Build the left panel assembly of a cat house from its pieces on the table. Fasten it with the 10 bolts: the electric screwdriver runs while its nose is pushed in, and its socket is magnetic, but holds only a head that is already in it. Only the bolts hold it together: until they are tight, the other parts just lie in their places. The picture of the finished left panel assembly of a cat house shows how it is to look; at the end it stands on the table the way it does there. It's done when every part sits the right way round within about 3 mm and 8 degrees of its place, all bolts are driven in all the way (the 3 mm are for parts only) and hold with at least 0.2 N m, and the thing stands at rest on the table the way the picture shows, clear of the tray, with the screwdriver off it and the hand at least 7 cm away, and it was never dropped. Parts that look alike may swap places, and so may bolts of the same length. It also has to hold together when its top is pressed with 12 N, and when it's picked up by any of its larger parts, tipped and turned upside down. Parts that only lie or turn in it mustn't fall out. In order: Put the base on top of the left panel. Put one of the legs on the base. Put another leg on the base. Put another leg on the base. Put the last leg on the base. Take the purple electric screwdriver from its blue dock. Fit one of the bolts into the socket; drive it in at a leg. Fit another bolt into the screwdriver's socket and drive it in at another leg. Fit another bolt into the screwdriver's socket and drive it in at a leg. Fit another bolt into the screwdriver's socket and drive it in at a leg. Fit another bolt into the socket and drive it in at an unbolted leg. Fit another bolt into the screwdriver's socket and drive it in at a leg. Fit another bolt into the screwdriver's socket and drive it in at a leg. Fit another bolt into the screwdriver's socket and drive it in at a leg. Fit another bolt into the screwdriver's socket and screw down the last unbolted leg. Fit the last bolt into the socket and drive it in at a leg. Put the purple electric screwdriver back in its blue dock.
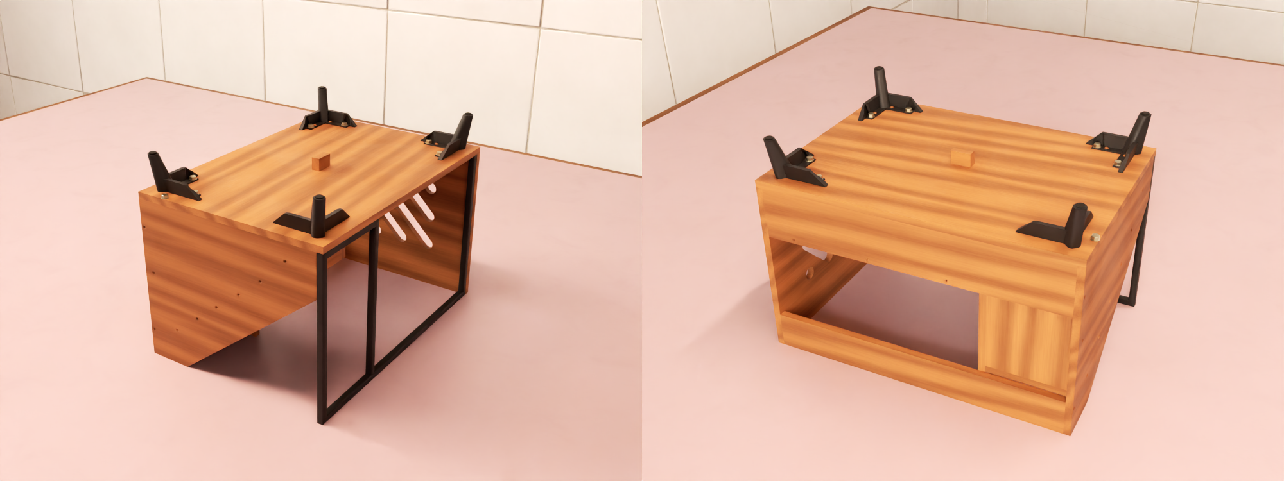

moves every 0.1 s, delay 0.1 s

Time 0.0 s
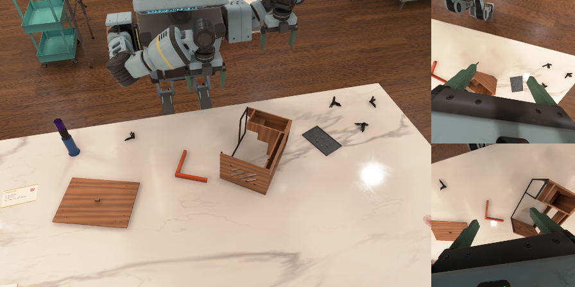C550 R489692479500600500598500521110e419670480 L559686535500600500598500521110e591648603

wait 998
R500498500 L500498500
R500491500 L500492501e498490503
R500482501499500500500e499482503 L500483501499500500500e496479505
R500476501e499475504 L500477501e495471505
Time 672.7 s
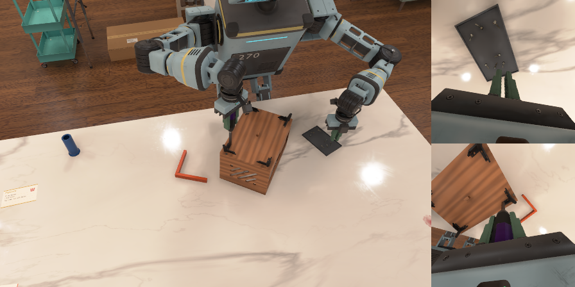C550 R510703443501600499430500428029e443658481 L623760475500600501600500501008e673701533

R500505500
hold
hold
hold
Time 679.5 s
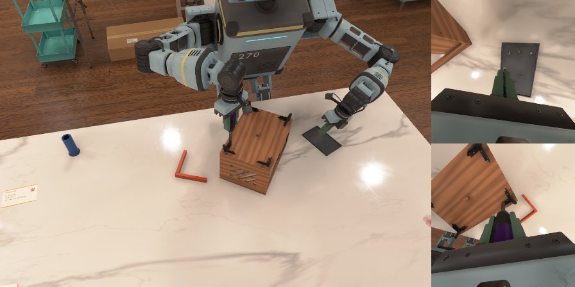C550 R510704443501600499430500428029e443658481 L607754481459591505582535545003e675704539

L462470511521475530500
L462469512523477530500
L463468514525480529500
L465467515528483529500
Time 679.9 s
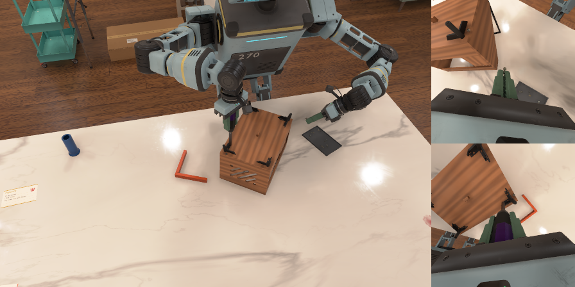C550 R510704443501600499430500428029e443658481 L590741486422562507541542581003e677708545

L466467514529486529500
L469469513528489527500e496516509
L473473511525492524500
L481480508519495518500
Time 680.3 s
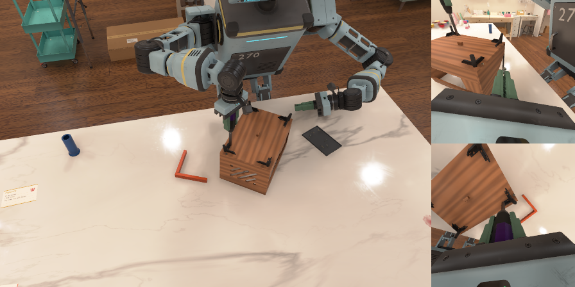C550 R510704443501600499430500428029e443658481 L577727492403523508511515598003e676714550

L488487505513497512500
L494494502507499506500
L497498501
hold
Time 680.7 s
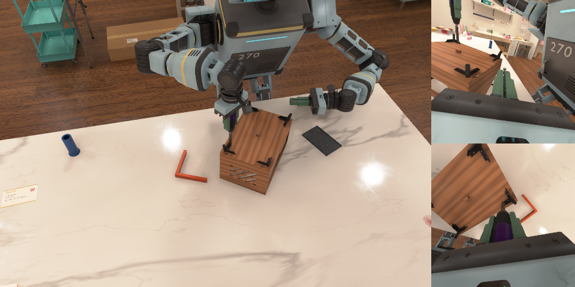C550 R510704443501600499430500428029e443658480 L572722494400507506506499600003e674719552

hold
hold
hold
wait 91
R500498500
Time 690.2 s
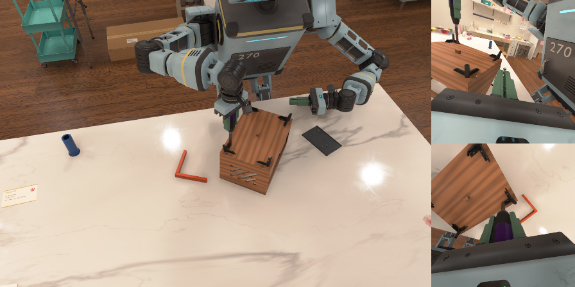C550 R510704443501600499430500428029e443658481 L572722494400507507507500600003e674719552

R500476500
R501462502
R503468504
R507486506
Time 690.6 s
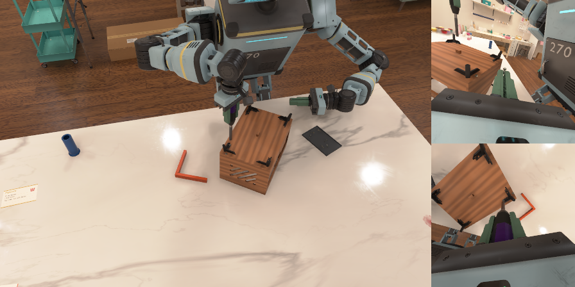C550 R511692444501600500430501428029e445654481 L572722494400507507507500600003e674719552

R514495511
R523496518
R533496525e517490495
R540496531
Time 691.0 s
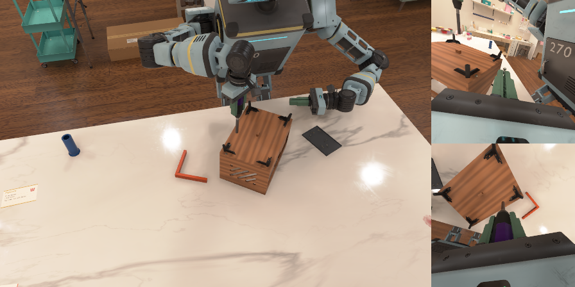C550 R518691450501600500430501428029e447653480 L572722494400507507507500600003e674719552

R542497534
R542498534
R542497533e532488495
R542497532
